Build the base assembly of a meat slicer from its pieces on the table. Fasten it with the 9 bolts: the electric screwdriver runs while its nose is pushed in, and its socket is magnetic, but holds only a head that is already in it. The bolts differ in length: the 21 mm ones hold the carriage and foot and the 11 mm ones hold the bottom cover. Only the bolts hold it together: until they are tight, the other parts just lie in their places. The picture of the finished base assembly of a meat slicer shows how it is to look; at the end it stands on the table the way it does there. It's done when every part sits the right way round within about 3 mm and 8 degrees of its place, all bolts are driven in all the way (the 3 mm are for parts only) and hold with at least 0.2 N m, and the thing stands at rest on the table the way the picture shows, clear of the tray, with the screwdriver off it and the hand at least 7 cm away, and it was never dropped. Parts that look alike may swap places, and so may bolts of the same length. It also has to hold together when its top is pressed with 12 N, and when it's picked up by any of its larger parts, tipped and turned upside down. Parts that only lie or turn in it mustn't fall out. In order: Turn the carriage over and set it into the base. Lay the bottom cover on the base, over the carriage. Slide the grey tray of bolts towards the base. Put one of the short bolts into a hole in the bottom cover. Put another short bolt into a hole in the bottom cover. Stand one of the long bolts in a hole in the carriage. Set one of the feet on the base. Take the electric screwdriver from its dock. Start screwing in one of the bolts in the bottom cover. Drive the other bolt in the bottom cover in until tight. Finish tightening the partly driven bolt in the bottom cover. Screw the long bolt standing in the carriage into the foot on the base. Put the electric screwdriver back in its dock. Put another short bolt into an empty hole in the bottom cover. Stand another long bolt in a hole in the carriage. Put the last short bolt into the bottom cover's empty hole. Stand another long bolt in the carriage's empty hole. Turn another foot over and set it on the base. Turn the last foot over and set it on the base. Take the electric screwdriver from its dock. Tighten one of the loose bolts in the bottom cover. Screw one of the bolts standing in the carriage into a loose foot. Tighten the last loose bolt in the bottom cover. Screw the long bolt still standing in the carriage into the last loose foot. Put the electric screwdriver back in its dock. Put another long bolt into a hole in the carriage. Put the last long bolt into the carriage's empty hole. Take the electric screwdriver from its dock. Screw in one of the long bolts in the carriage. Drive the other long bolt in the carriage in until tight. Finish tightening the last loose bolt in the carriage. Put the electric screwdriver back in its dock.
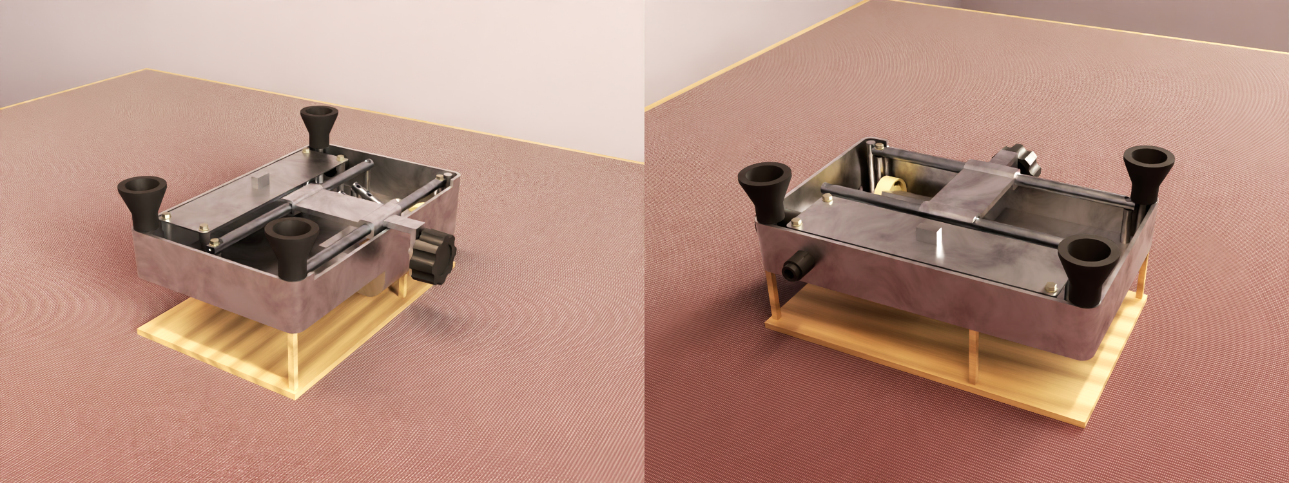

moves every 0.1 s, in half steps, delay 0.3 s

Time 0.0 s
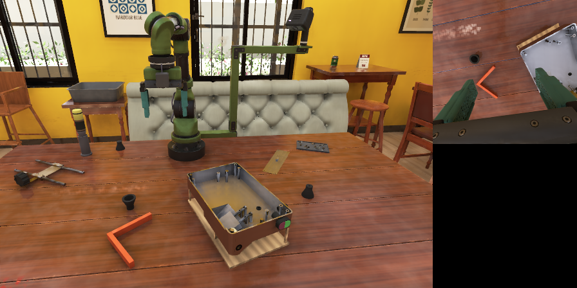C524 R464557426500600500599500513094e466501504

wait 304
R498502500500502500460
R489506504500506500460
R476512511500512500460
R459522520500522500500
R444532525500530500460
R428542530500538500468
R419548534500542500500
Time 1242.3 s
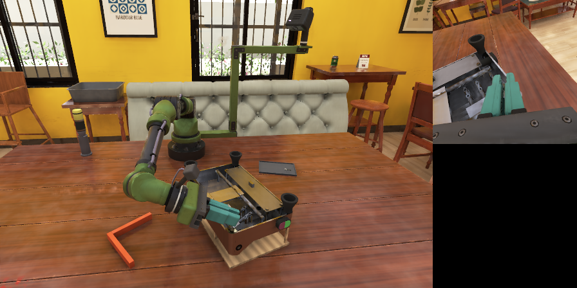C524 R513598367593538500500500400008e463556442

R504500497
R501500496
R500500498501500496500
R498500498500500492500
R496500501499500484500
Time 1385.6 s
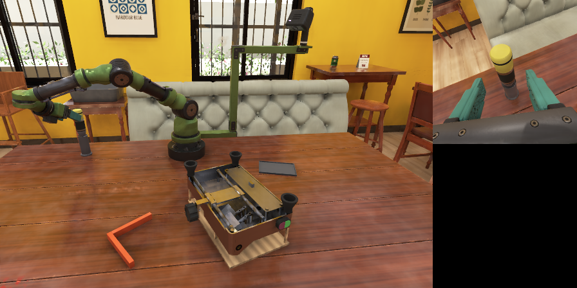C524 R352585500511556582599500487066e419535472

done
